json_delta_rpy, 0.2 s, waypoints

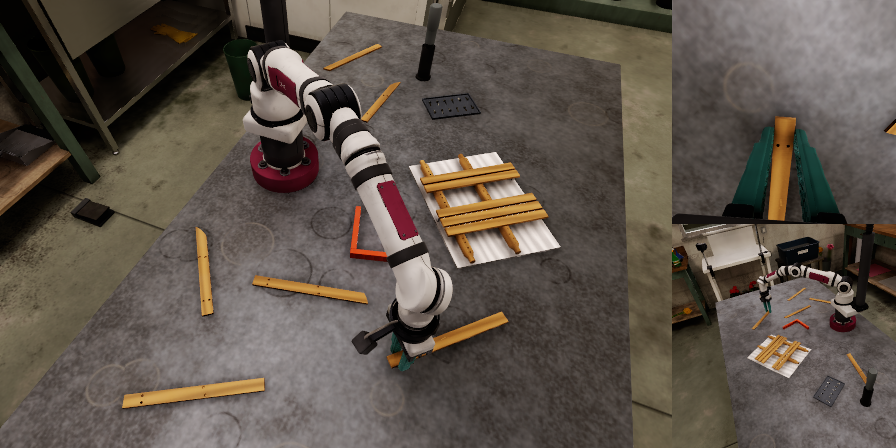R 413 -375 42, 1 0 -100, -68 74 0, 21. Camera 403 -649 745, -23 56 -79, 93 38 0

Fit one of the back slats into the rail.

{"arm": {"position": {"x": 15.5, "y": 31.2, "z": 13.0}, "rotation": {"roll": -0.2, "pitch": 0.5, "yaw": -0.5}, "grip": 0.23}}
